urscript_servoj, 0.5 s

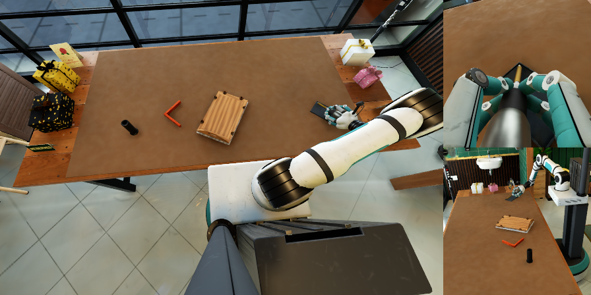R joints 70 64 85 83 63 13, 481 -496 57, 88 17 -45, -34 -44 -83, 20, tips 0 -22 143, 17 -6 141, 10 12 140, -10 13 141, -19 -7 142. Torso joints 675. Base. Camera -2 177 837, 38 -4 -92, -10 -100 0
servoj([1.2165, 1.1256, 1.4824, 1.4544, 1.0948, 0.2253])
rq_move(223)
set_thumb([0.000, -0.022, 0.143])
set_index([0.017, -0.006, 0.141])
set_middle([0.010, 0.012, 0.140])
set_ring([-0.010, 0.013, 0.141])
set_little([-0.019, -0.007, 0.142])
set_torso([0.675])
set_base([0.000, 0.000, 0.0000])

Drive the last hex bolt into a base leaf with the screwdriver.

servoj([1.2048, 1.1335, 1.4718, 1.4593, 1.0847, 0.2310])
rq_move(247)
set_thumb([-0.001, 0.000, 0.130])
set_index([-0.005, -0.001, 0.126])
set_middle([-0.002, -0.004, 0.127])
set_ring([0.002, -0.005, 0.127])
set_little([0.006, -0.002, 0.125])
set_base([0.000, 0.000, -0.0004])
